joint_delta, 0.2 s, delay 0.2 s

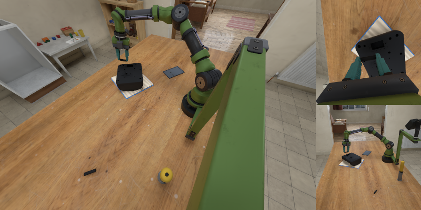R joints 37 56 64 66 -70 91 -128, 547 -31 151, 10 13 -99, -87 -48 -15, 43. Camera 16 436 537, 29 -51 -81, -87 -49 0

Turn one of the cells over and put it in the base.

R482503447525460523423495
